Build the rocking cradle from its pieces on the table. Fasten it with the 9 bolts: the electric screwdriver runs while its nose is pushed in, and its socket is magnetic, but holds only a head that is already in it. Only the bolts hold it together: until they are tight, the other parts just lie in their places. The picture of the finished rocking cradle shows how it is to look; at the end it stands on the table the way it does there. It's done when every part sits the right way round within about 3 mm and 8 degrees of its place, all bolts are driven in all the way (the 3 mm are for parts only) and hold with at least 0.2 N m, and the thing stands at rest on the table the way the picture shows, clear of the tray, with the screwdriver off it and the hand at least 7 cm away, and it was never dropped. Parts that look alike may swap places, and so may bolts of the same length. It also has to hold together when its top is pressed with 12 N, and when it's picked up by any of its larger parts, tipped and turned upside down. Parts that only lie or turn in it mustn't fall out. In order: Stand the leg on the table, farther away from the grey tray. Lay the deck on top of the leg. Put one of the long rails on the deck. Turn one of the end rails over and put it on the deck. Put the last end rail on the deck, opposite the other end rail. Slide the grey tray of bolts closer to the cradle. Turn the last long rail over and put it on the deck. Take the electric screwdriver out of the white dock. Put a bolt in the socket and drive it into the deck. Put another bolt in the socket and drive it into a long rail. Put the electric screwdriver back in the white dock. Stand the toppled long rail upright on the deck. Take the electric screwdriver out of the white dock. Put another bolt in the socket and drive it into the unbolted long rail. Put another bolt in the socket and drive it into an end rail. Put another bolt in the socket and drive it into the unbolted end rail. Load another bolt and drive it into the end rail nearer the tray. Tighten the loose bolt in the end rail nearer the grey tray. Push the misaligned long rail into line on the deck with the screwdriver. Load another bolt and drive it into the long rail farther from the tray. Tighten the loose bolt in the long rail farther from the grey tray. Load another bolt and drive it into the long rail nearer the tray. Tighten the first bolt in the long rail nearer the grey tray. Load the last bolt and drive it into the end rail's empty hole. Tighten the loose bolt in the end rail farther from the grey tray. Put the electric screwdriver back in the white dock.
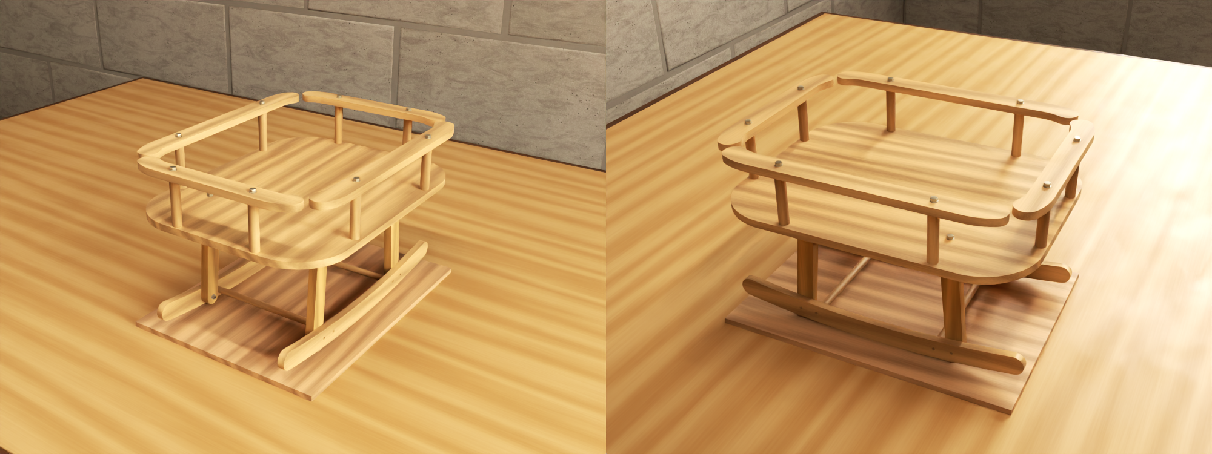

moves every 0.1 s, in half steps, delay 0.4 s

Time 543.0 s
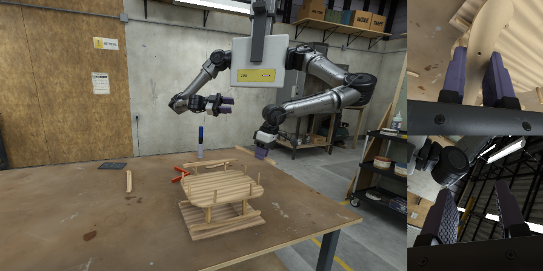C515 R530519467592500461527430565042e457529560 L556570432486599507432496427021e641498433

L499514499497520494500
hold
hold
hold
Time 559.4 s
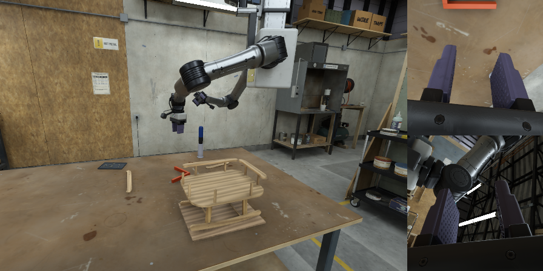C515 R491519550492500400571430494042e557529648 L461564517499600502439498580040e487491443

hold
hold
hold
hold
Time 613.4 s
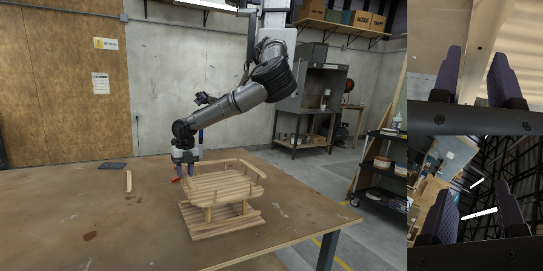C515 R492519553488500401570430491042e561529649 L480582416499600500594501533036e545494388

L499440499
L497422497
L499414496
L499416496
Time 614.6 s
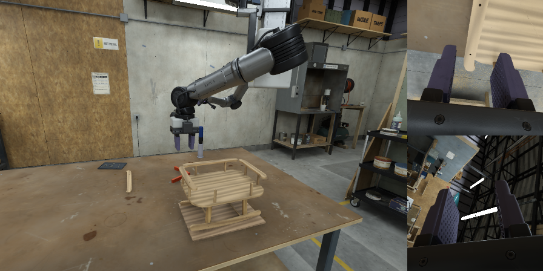C515 R492519553488500401570429491042e561529649 L480554415499600499594501533040e547475382

B501497509
B504494521
B506490535
L497500500 B507485547
B507481557
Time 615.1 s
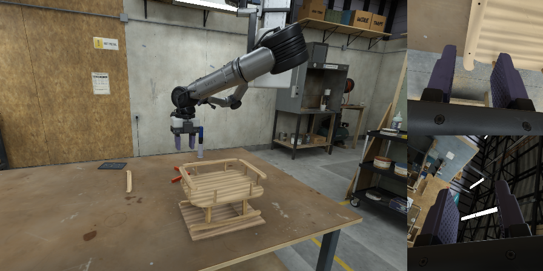C515 R492519553488500401570429492042e561529649 L481554415499600500594501534040e548475382

B508478564
B509476570
B508475575
B506473577
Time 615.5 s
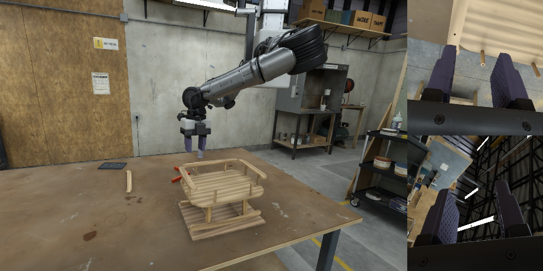C515 R488519547500500400571429500042e548529650 L492554409499600500590501544040e560475384

B504473576
B503474573
B502476568
B500478562
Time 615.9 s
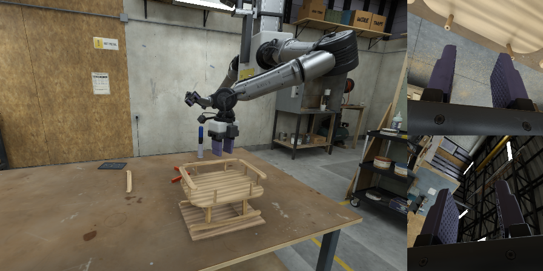C515 R484519538518500402570430513042e521529651 L514554403499600500580501560040e588475392

B498482553
B498486542
B499490530
B500494517
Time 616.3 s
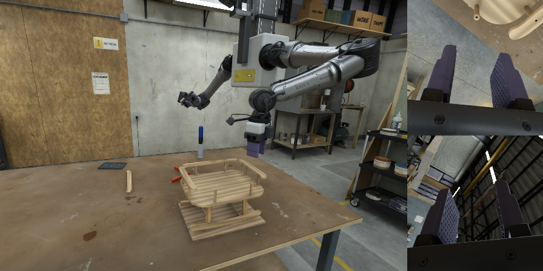C515 R484519527541500409565430530042e496529646 L545554403499600499563501578040e617475408

B500497508
B499497510
B498493521
B497488535
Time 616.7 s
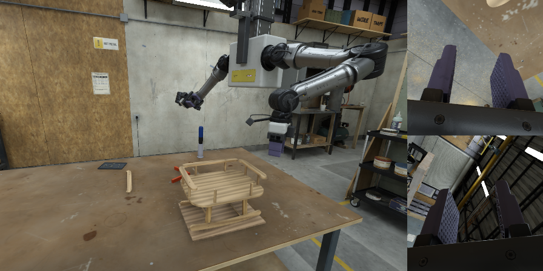C515 R486519522552500414561430537042e482529640 L562554406499600499554501584040e634475421

B496484547
B495481557
B494478565
B492476571
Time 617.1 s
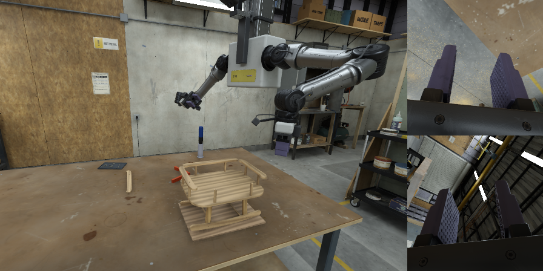C515 R487519520556500417559429540042e478529638 L568554407500600499550501587040e639475425

B490475575
B488475577
B486476577
B486478573
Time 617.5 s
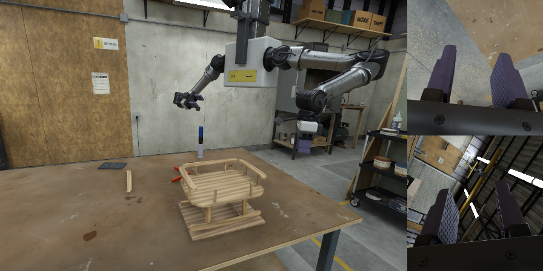C515 R493519514569500428551430549042e464529629 L593554417500600499534501594040e658475445

B487480568
B487484560
B488487551
B491490540
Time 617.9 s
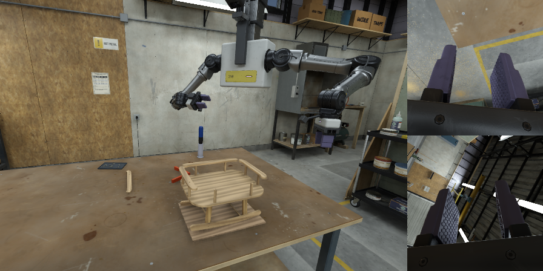C515 R504519509584500446538429560042e450529615 L623554438500600499511501599040e680475479

B493493528
B496497515
hold
hold
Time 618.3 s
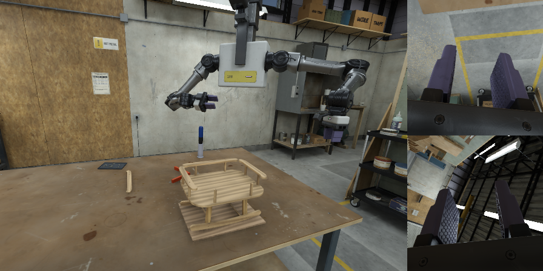C515 R515520507592500461527429565042e442529602 L645554458500600499494501600040e693475510

hold
hold
hold
hold
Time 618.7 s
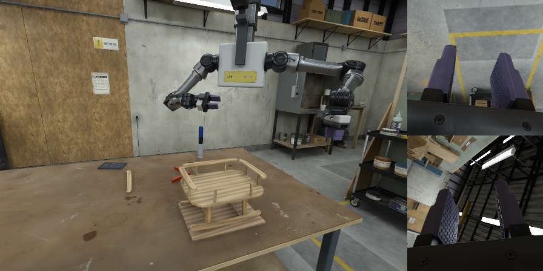C515 R518519507594500465525429566042e441529597 L649554463500600499490501600040e697475520

hold
hold
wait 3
R500502500 L500502500
R500508500 L500508500
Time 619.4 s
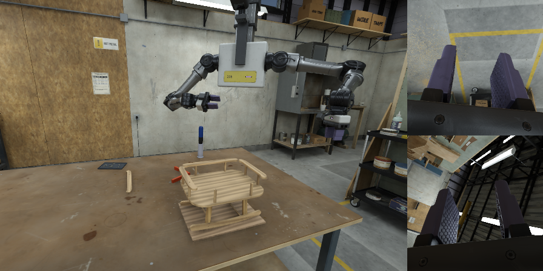C515 R517519507594500465525430566042e441529597 L649554463500600499490501600040e697475520

R500518500e500518500 L500518500
R500528500e499532499 L500528500
R500536500e497540497 L500536500
R500542500e499544499 L500542500
R500552500e500552500 L500552500e500552500
R500558500e500560500 L500558500e500560500
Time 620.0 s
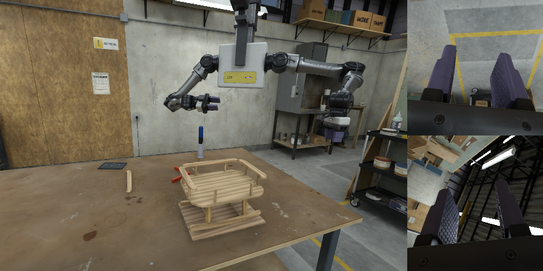C515 R517523507594500465525430566042e441531598 L649558463500600499490501600040e697477520

R500564500e497568500 L500564500e500564500
R500570500e494576497 L500570500e501568499
R500574500e490584495 L500572500e504574499
R500574500e485592492 L500574500e506576497
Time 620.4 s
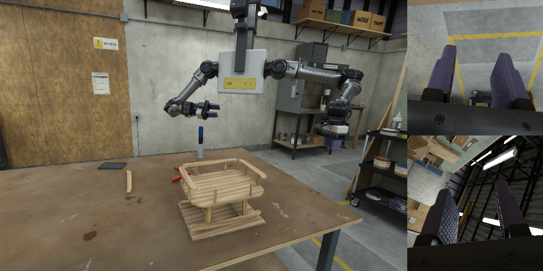C515 R517533507594500465525430566042e441540598 L649568463500600499490501600040e697487520

R500574500e481600491 L500574500e507576496
R501574501e475608488 L500574500e509576495
R500570503e468612486 L501570501e513574493
R500568503e464616484 L500568500e514572492
